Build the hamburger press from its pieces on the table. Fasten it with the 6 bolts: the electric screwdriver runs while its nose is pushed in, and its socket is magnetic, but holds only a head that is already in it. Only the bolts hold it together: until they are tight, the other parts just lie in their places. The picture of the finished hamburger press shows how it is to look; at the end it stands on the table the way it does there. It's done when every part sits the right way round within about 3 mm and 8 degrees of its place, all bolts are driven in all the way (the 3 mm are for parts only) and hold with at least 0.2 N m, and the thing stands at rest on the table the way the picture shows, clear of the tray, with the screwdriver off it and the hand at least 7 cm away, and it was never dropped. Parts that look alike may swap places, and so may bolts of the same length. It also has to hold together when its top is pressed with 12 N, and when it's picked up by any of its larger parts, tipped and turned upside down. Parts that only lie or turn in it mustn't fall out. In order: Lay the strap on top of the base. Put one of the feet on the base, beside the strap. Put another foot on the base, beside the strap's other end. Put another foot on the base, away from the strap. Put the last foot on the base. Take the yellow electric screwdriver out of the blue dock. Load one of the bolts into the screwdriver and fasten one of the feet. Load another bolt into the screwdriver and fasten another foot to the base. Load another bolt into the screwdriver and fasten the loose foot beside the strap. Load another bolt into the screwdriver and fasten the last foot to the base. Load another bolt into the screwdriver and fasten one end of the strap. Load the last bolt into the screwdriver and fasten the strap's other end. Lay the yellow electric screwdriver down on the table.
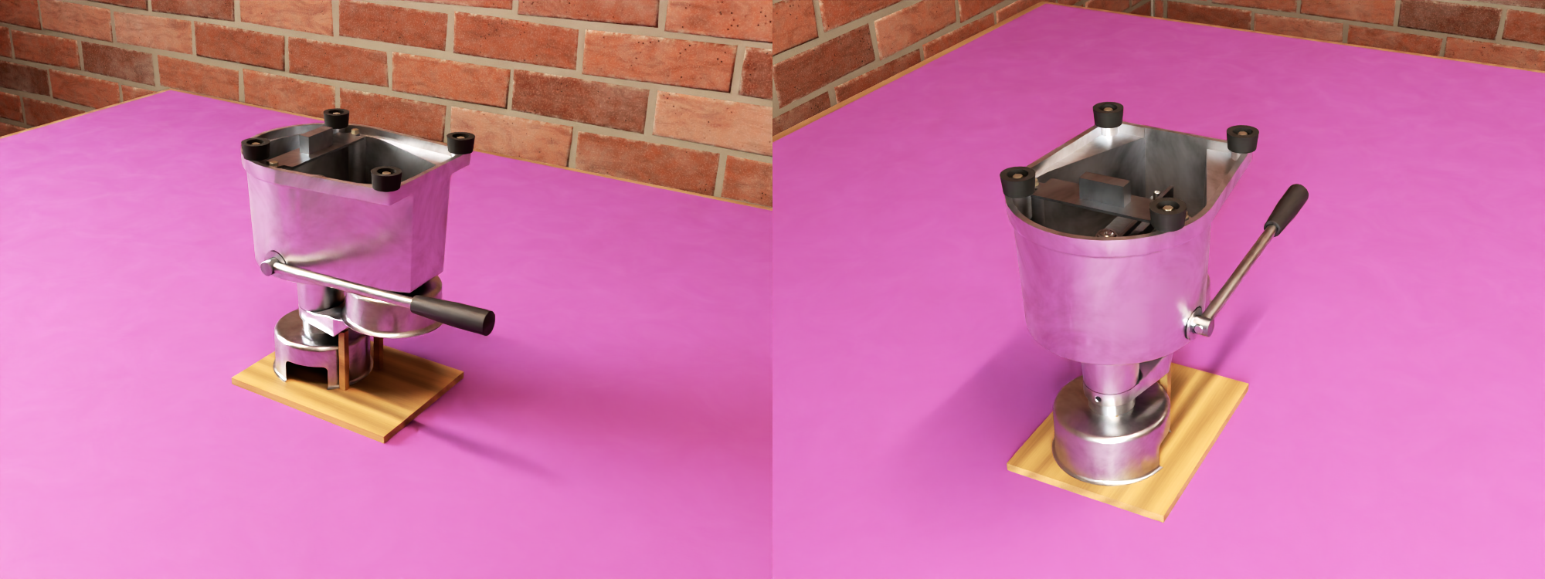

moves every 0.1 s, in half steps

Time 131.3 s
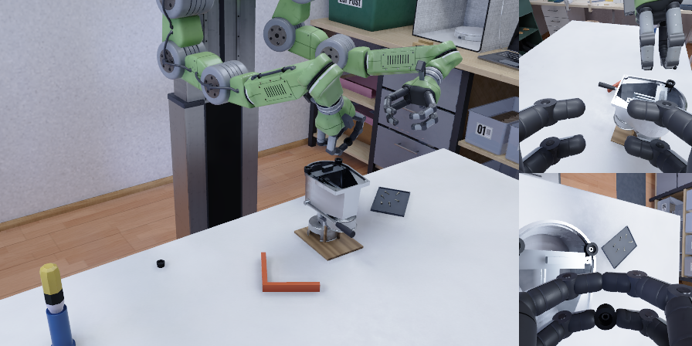C527 R552641571529583548570447548000t518492630i518503630m482515630r482484629e478610592 L590632580448549430422505562034t518525631i518475630m482475630r482525630e555610662

R514538507464502550500e545450517 L583526521535476457500e513504494
R512536508463500548500e550450517 L584522520534476455500
R507542510468502546500 L581528522535476457500
R506532508471502538500e542474514 L580522520535476457500
R502528508479502527500 L568522519533478461500e506512484
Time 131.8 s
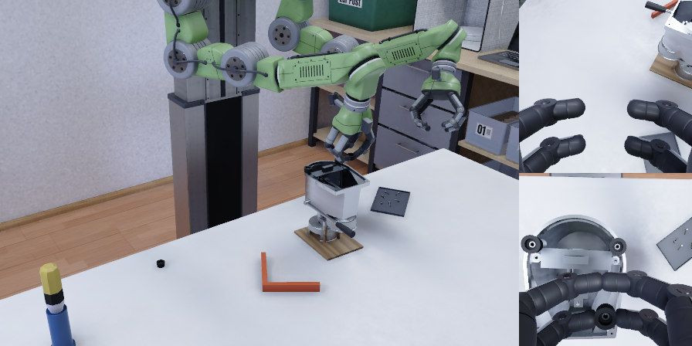C527 R554651572493597522583494556000t518492630i518503630m482515630r482484629e490600596 L614639586486582444414518548034t518525631i518475630m482475630r482525630e558610660

R500516504485500516500 L558516515528482465500
R497508503493500508500 L541512512521488475500
L523506507514492483500
L508504503
hold
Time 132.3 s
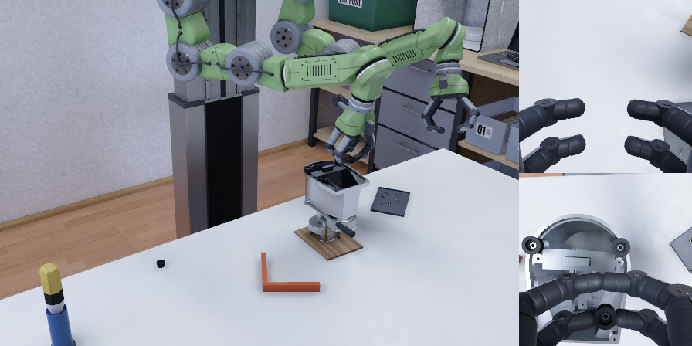C527 R554652572488598517583501556000t518492630i518503630m482515630r482484629e493600597 L623642589504589455414526544034t518525631i518475630m482475630r482525630e559612657

hold
hold
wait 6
R497500499
R505504491
R518508481
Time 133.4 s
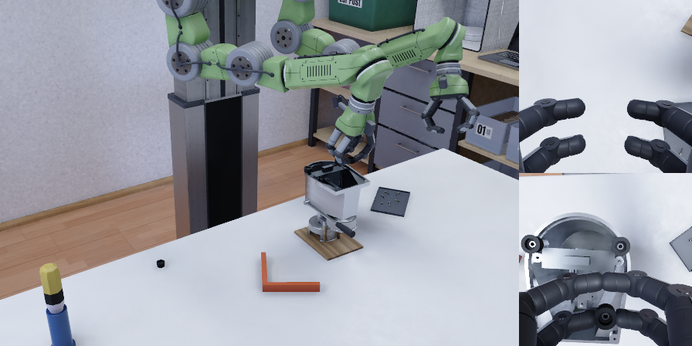C527 R554653572488598517583500556000t518492630i518503630m482515630r482484629e494600596 L623642589504589455414526544034t518525631i518475630m482475630r482525630e559612657

R530514469
R537518461
R533520467
R519520480
R507516490497500497500 L496498502
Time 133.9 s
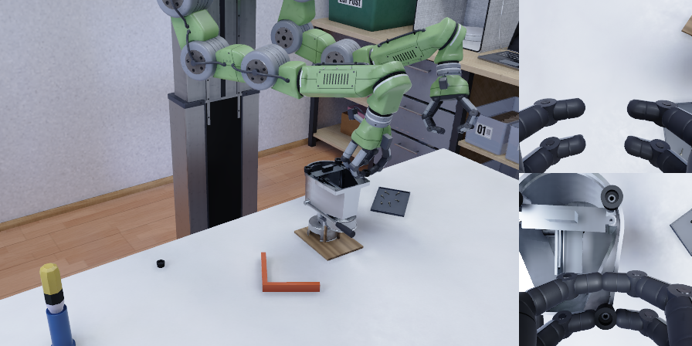C527 R563658564487597518583501556000t518492630i518503630m482515630r482484629e503600590 L623642588504589455414526544034t518525631i518475630m482475630r482525630e559612657

R499512498
R496508502
R496506502
hold
hold
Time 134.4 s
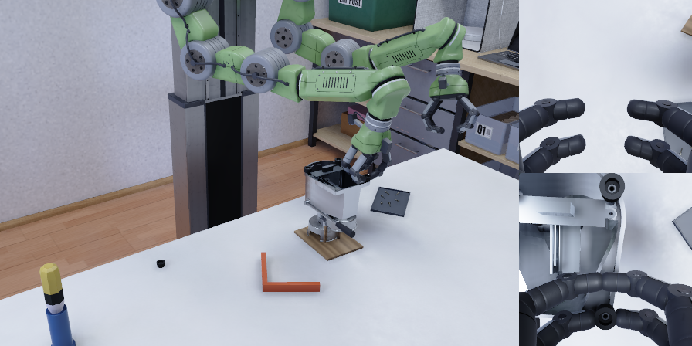C527 R563660563488598517583501556000t518492630i518503630m482515630r482484629e502602590 L623642589504589455414526544034t518525631i518475630m482475630r482525630e559612657

hold
hold
hold
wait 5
Rt500503497i500495496m500493497r500506497
Rt500495500i500506499m500500499r500501500
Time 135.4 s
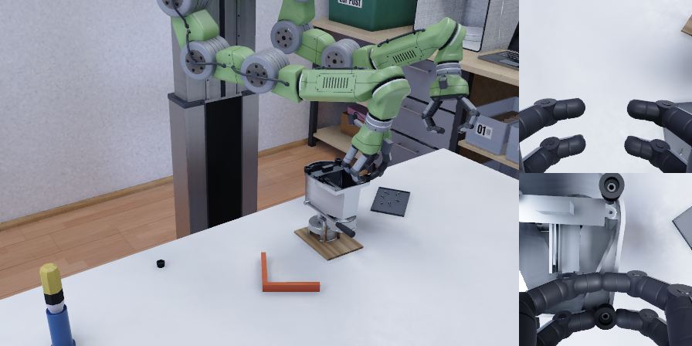C527 R563660563488598517583501556000t518492630i518503630m482515630r482484629e502602590 L623642589504589455414526544034t518525631i518475630m482475630r482525630e559612657

Rt500487502i500516501m500506501r500495501
Rt500486502i500518501m500507501r500494501
Rt500490501m500507501r500493501
Rt500496499m500504500r500496500
Rm500501500
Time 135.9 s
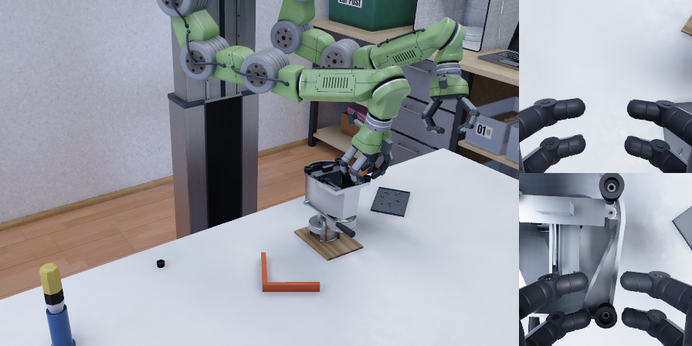C527 R563660563488598517583501556027t518478631i518521630m482522631r482478630e502602590 L623642589504589455414526544034t518525631i518475630m482475630r482525630e559612657

Rr500499501
Rr500500501
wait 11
Rr500501500
hold
hold
Rr500500501
hold
hold
hold
hold
hold
hold
hold
hold
Rr500499500
hold
hold
hold
Rr500499501
hold
hold
hold
hold
hold
hold
hold
hold
R498498501
R497492499
R497482497r500499501
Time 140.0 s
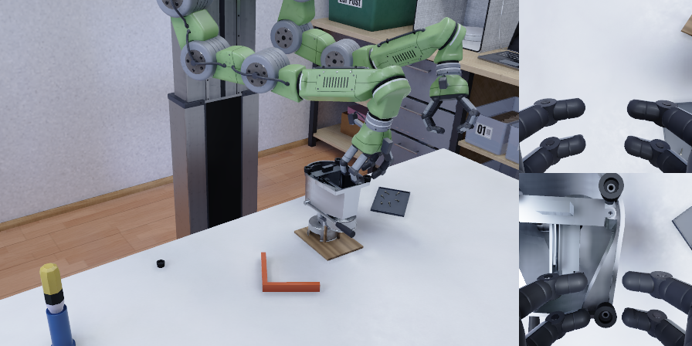C527 R563660563488598517583501556028t518478630i518522630m482522630r482478631e503602590 L623642589504589455414526544034t518525631i518475630m482475630r482525630e559612657

R494472492499502498500
R484464483498504496500t500497500i500503500m500503500r500497499
R467462476500506496500
R445464468497510495500
R425474462496512491500r500499500
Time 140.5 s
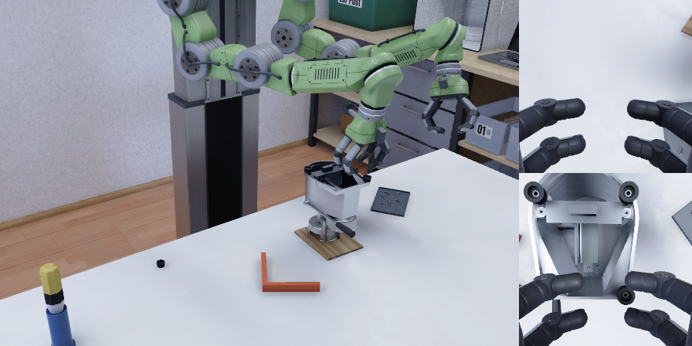C527 R557651558492598516586498552033t518475630i518524631m482525630r482475630e497599590 L623642589504589455414526544034t518525631i518475630m482475630r482525630e559612657

R412486462496514491500
R402498464497516493500
R402510468497516495500
R402522475497514497500
R403534481497514499500
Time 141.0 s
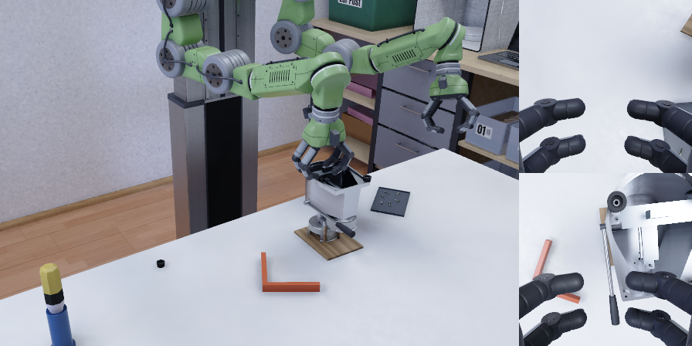C527 R534652549502599512591493540034t518475630i518525631m482525630r482475630e478605594 L623642589504589455414526544034t518525631i518475630m482475630r482525630e559612657

R405542485500514500500
R407546490501514502500
R407548495502514504500e458536524
R408550496504514505500
R408552496505514506500
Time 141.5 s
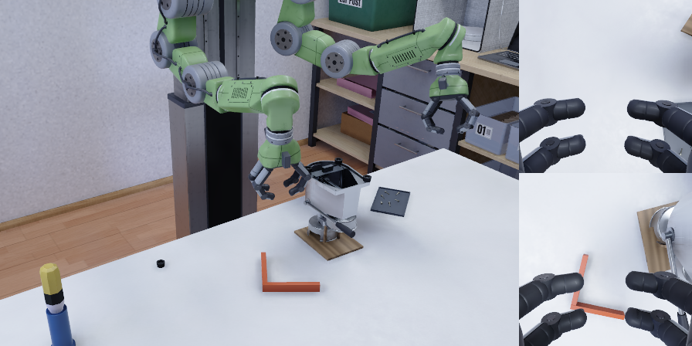C527 R509664546503599513596494528034t518475630i518525631m482525630r482475630e464614600 L623642589504589455414526544034t518525631i518475630m482475630r482525630e559613657

R410548495505514506500
R409548494508514507500
R408546492508514507500
R407546490507516506500
R407544490507516506500
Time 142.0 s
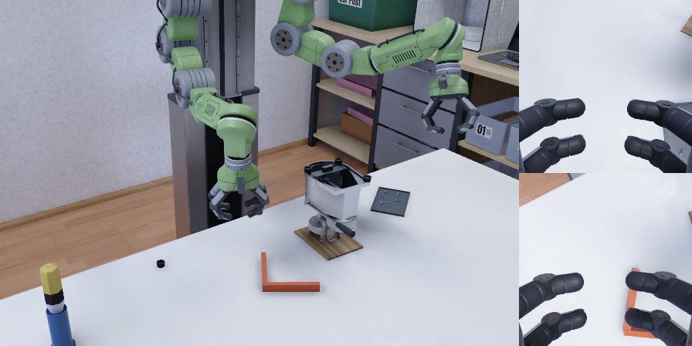C527 R486677544500598520599497514034t518475630i518525631m482525630r482475630e458619603 L623642589504589455414526544034t518525631i518475630m482475630r482525630e560613657

R406540488507514506500
R407538490504514505500
R405538491502516504500
R405542495501516502500
R405544500499514503500
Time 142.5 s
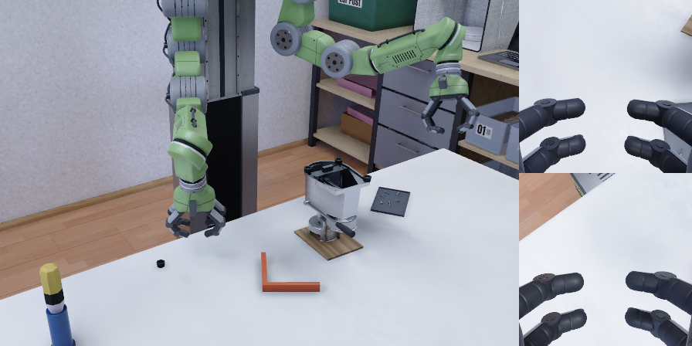C527 R461688541501597525600499500034t518475630i518525631m482525630r482475630e453623602 L623642588504589455414526544034t518525631i518475630m482475630r482525630e560613657

R411542504495514503500
R422536507495512503500
R438528509495510503500
R457520507
R476512505497504503500
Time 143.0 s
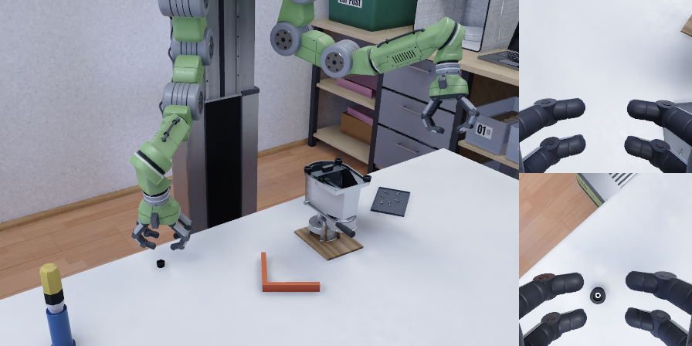C527 R443697542503598522600499490034t518475630i518525631m482525630r482475630e450628604 L623642589504589455414526544034t518525631i518475630m482475630r482525630e560613657

R490504502
R498500501498500501500
hold
hold
hold
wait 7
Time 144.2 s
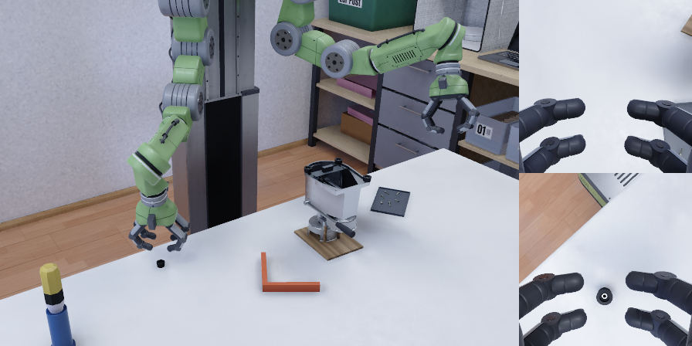C527 R442697542502598521599500490034t518475630i518525631m482525630r482475630e450628605 L623642588504589455414526544034t518525631i518475630m482475630r482525630e560613657

R499502503t500501500i500499500m500499500r500501500
R497512503
R497522503
R497534503
R497538503
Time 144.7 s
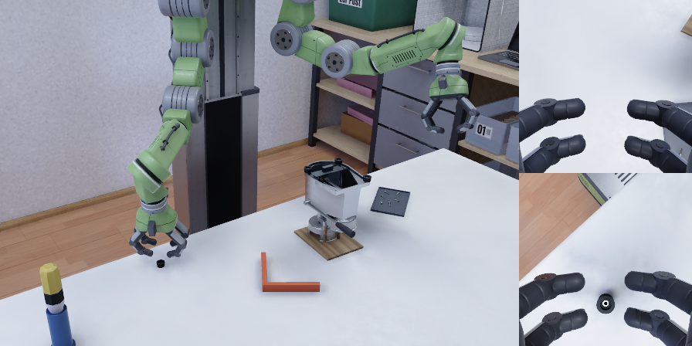C527 R441703543502598521599500490032t518476630i518524631m482524630r482476630e450630605 L623642588504589455414526544034t518525631i518475630m482475630r482525630e560613657

R497532503
R499522503
R499516503
R500510500
hold
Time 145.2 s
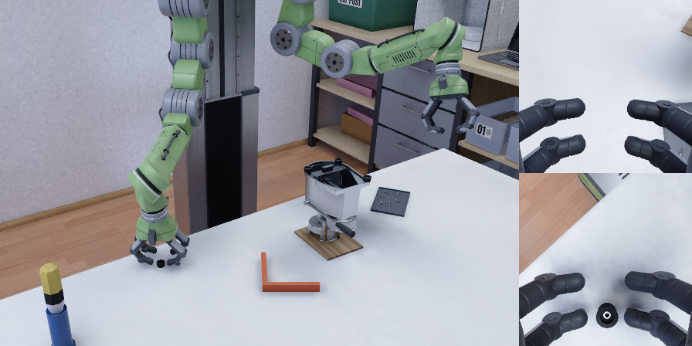C527 R441708543502598521599500490032t518476630i518524631m482524630r482476630e450632604 L623642588504589455414526544034t518525631i518475630m482475630r482525630e560613657

R501502502
R499500503
Rt500504500i500496500m500496500r500504500
R498500501i500495500m500495500r500505500
Rt500504500i500495500
